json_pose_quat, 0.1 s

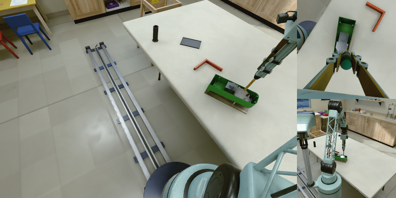R 516 -273 227, 0 0 -100, 88 -48 0, 32. Base. Head 2 57. Camera 50 213 664, 55 2 -84, 4 -100 0
{"arm": {"position": [0.516, -0.273, 0.227], "rotation": [0.002, -0.861, -0.508, 0.001], "gripper": 0.032}, "base": [0.000, 0.000, 0.000], "head": [0.043, 0.989]}

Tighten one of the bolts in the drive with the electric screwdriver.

{"arm": {"position": [0.516, -0.273, 0.223], "gripper": 0.000}}
